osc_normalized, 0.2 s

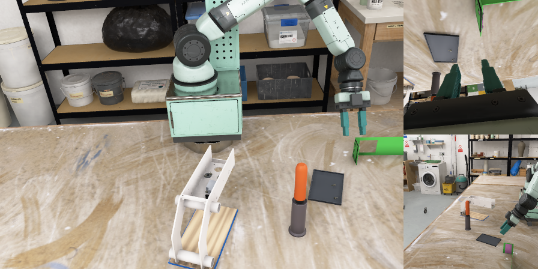R 204 472 901, 55 2 -83, -4 100 0, 41. Camera 1247 88 1579, -84 -8 -54, -4 100 -8

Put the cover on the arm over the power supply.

[-0.084, 0.065, -0.037, 0.002, -0.108, -0.033, 0.13]
